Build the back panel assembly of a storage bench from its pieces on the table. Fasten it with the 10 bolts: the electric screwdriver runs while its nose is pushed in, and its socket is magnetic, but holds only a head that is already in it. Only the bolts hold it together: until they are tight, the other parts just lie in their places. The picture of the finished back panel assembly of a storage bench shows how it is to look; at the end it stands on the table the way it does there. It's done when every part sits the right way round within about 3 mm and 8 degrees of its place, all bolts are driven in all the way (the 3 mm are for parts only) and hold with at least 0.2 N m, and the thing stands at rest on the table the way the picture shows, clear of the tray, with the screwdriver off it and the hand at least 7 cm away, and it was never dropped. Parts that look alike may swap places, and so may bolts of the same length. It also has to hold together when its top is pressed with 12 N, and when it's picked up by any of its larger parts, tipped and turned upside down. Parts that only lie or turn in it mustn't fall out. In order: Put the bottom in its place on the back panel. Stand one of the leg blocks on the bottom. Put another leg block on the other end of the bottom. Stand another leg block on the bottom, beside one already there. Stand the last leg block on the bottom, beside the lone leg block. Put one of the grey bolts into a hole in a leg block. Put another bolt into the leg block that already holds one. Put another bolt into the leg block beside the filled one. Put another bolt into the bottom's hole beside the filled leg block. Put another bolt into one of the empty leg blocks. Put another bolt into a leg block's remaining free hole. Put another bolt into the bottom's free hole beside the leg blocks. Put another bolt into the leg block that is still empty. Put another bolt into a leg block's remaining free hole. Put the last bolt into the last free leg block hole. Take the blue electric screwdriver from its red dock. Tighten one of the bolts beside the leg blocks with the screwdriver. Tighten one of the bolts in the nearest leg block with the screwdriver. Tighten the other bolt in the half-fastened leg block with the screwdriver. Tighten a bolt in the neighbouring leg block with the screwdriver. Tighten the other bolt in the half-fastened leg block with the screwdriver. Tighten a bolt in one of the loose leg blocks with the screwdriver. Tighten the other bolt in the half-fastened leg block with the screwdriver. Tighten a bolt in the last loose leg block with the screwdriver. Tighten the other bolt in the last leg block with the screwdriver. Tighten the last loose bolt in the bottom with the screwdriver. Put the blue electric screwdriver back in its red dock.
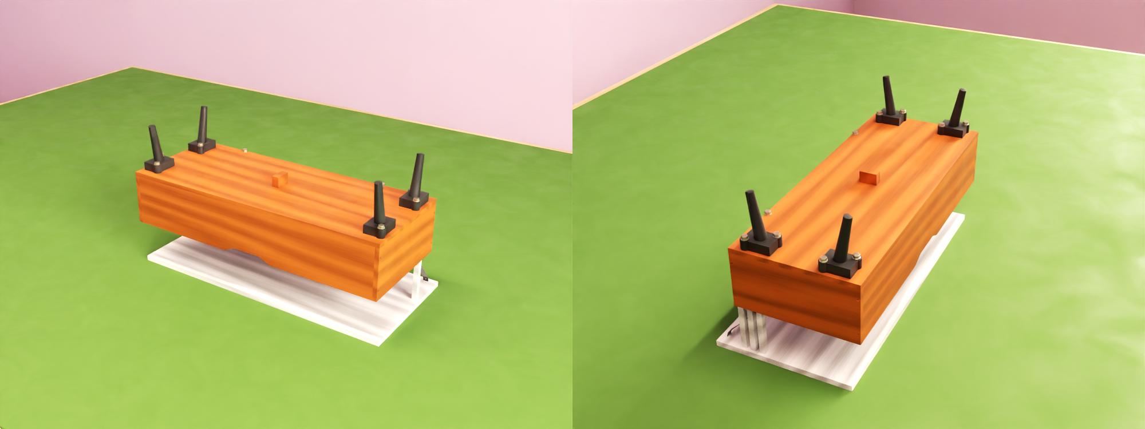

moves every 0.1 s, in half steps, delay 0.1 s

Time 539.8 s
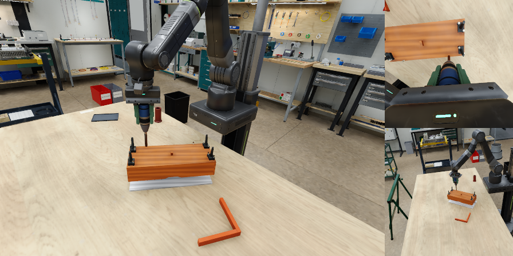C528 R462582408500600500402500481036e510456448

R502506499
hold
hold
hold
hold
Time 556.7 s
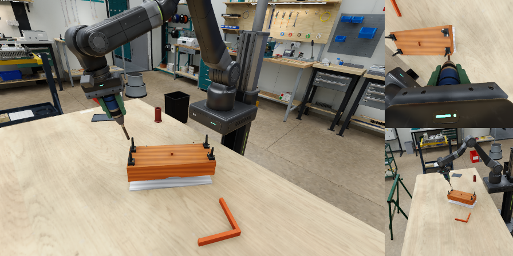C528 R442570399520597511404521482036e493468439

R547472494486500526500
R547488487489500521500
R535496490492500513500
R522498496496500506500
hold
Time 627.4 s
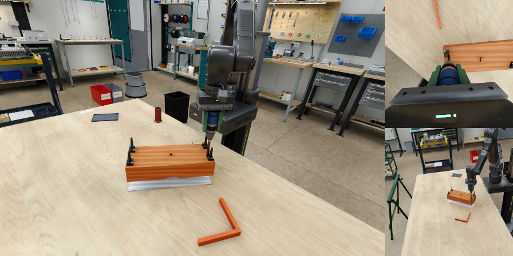C528 R521580397500600500402500481036e540449451

hold
hold
hold
hold
hold
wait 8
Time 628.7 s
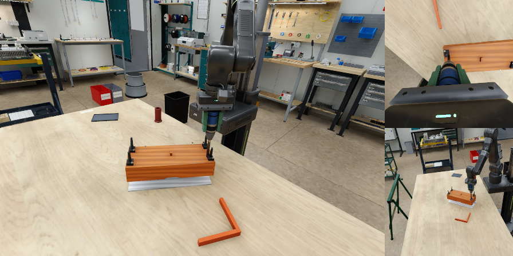C528 R521580397500600500402500481036e540449451

hold
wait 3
R499504504496500499500
R497502510489500500500
R495502517482500496500
R493502522475500494500
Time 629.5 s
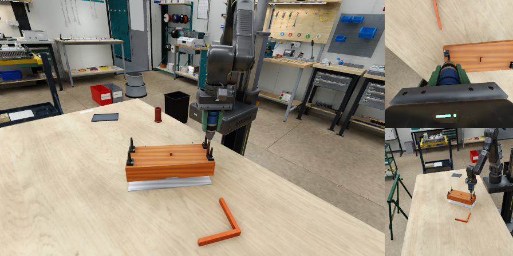C528 R521580398501600496402500481036e539448453

R492504526471500491500
R491504529469500490500
R493506528469500492500
R495506527473502495500
R495502521480502497500
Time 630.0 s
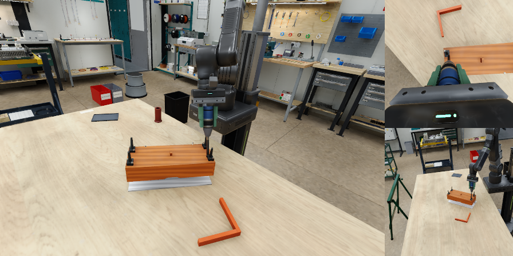C528 R518580405509594467402502480036e536444466

R494490513491500499500
R497474503503500501500
R501458496511500502500
R505448490519500506500
R507442483526500508500
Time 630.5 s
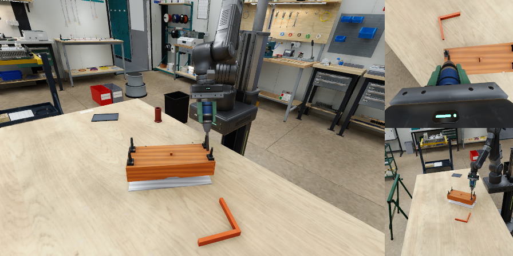C528 R518576407510593465402503481036e537443472

R509448490531500508500
R511466507531500508500
R513484519528500507500
R512496521521500505500
R508500516514500503500
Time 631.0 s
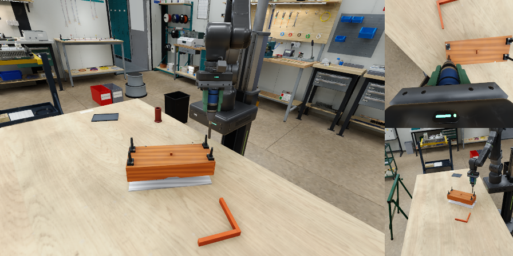C528 R521565407502600491402501481036e540442475

R507500512510500503500
hold
hold
hold
hold
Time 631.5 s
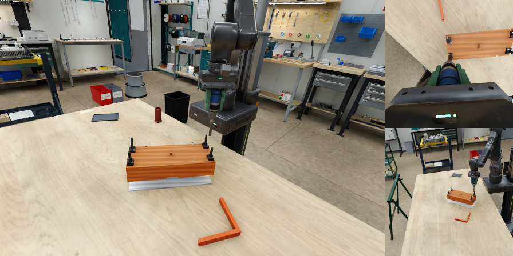C528 R522565409500600499402500481036e541442473

hold
hold
hold
hold
hold
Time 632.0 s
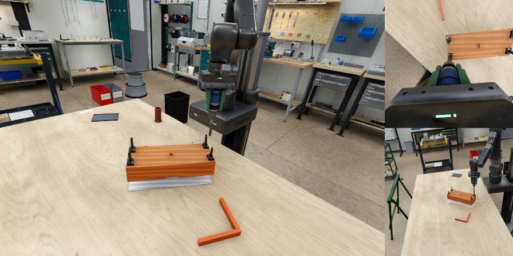C528 R522565409500600499402500481036e541442473

hold
hold
hold
hold
hold
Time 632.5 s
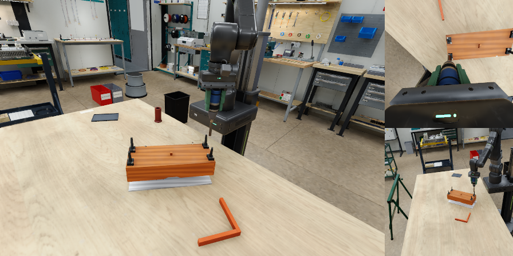C528 R522565409500600499402500481036e541442473

hold
hold
hold
hold
hold
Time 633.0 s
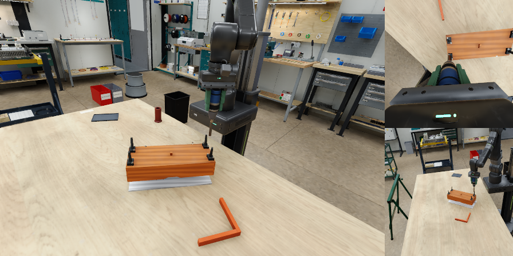C528 R522565409500600499402500481036e541442473

hold
hold
hold
hold
hold
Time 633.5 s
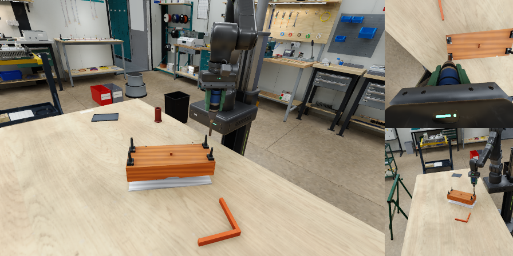C528 R522565409500600499402500481036e541442473

hold
hold
hold
hold
hold
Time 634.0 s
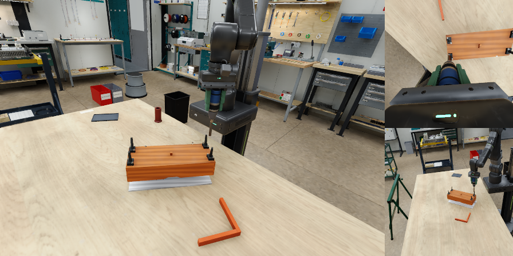C528 R522565409500600499402500481036e541442473

hold
hold
hold
R499502504
R499520509
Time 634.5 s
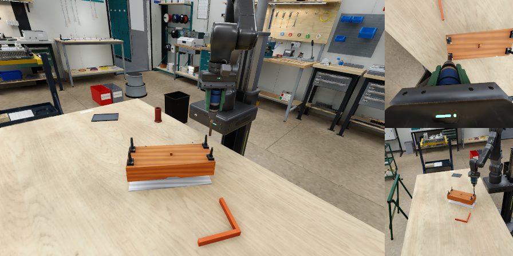C528 R522566409500600499402500481036e541442473

R498534511
R497534510
R496528508
R498518505
R499510504
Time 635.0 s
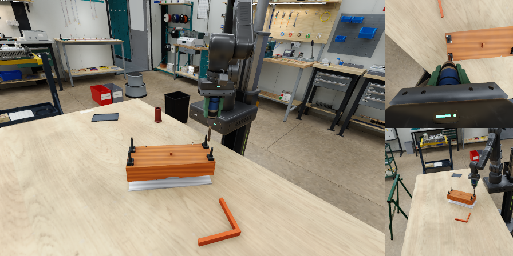C528 R522574411500600499402500481036e541444467

R501504502
R500504500
R500504500
R501504502
R501504502
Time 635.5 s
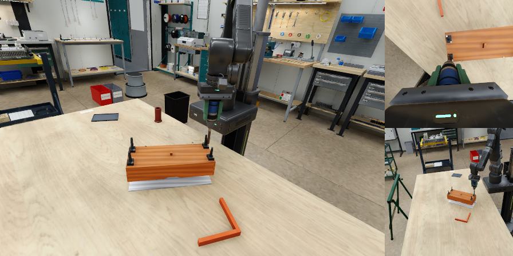C528 R522576411500600499402500481036e541444465

R501504502
R500504500
hold
R500502500
hold
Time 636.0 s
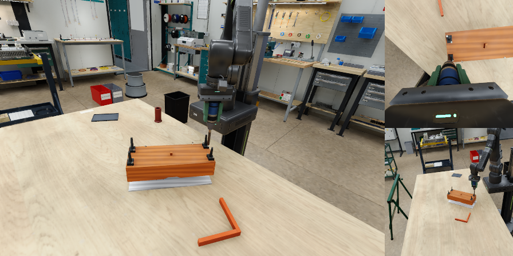C528 R522577411500600499402500481036e541445464

R501502502500500500500
hold
hold
R500504500
hold
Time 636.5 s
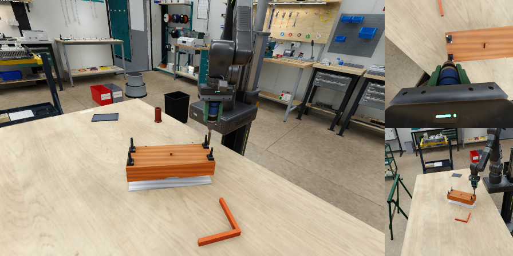C528 R522577411500600499402500481036e541445464

R500504500
R501504502
hold
R501504502
R499504503
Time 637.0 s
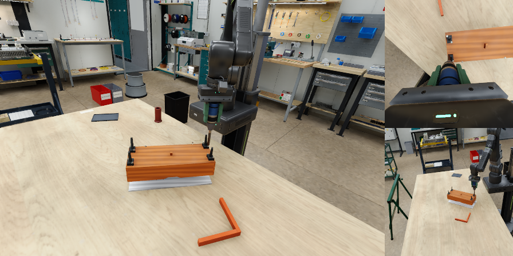C528 R522578411500600499402500481036e541445463

hold
hold
R498504501
hold
R500506500
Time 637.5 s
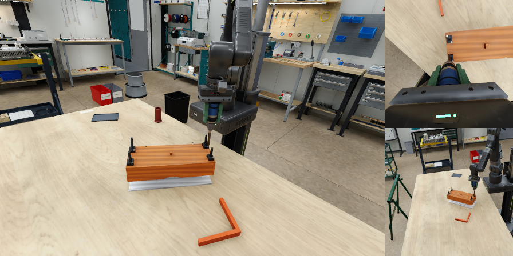C528 R522578411500600499402500481036e540445463

hold
hold
hold
hold
hold
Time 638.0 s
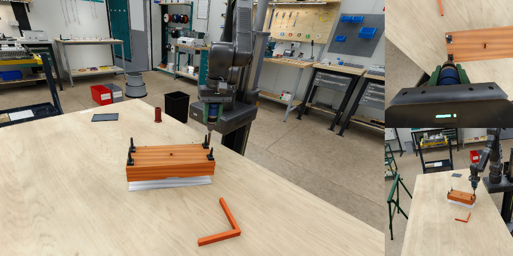C528 R522578411500600500402500481036e540445462

hold
hold
hold
hold
hold
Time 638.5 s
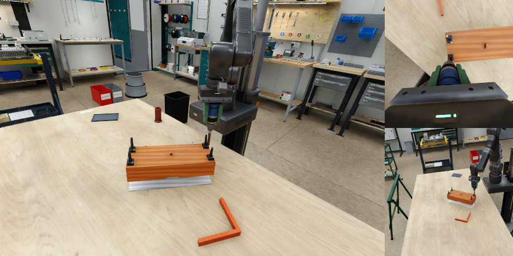C528 R522578411500600500402500481036e540445462

R499506503
hold
hold
R500504500
hold
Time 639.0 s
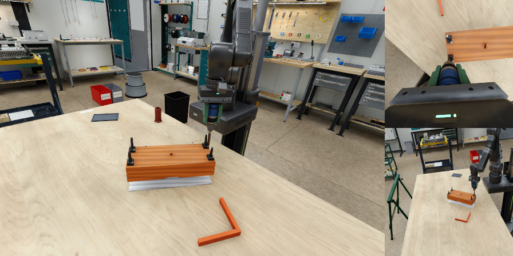C528 R522579411500600499402500481036e540445462

R500506500
hold
hold
hold
R498506501
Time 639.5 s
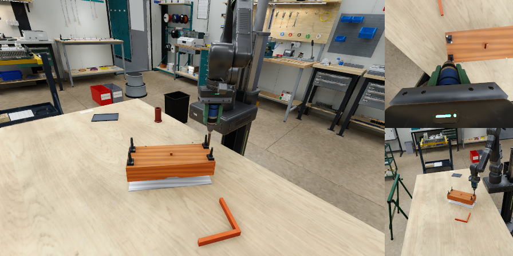C528 R522579411500600500402500481036e540445462

hold
hold
hold
R501506502
hold
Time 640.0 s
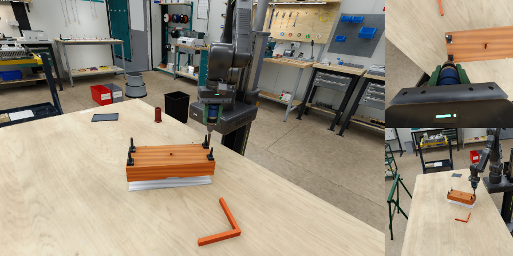C528 R522579411500600499402500481036e540445461

hold
hold
R498506501
hold
hold
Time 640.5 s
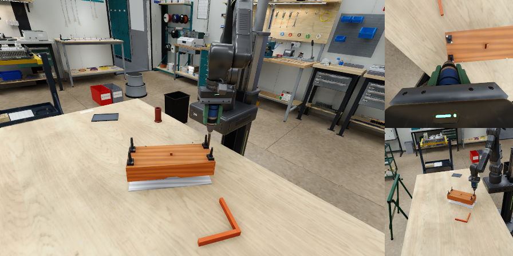C528 R522580411500600499402500481036e540445461

hold
hold
R500506500
hold
hold
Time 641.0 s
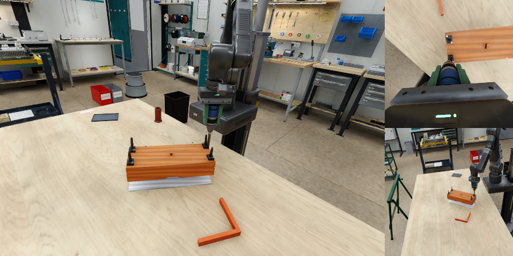C528 R522580411500600500402500481036e540445461

hold
hold
R499506503
hold
hold
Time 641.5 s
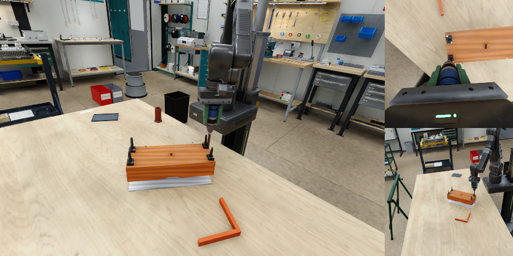C528 R522580411500600499402500481036e540445461

hold
hold
R500506500
hold
hold
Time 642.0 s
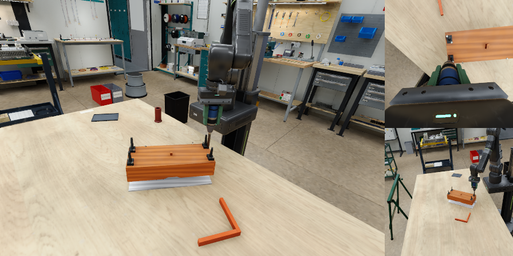C528 R522580411500600500402500481036e540445461

hold
hold
hold
hold
R499506498504500499500
R497504491511500496500
